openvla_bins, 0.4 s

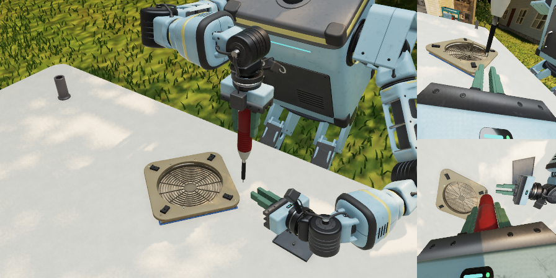R 87 -25 986, 3 79 61, 81 34 -47, 36. L 127 141 1066, -61 -34 71, 78 -40 48, 13. Base. Camera 837, -2 -80 -61

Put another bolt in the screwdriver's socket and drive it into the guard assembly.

65 105 148 128 128 128 59 140 142 112 93 96 51 29 128 128 128
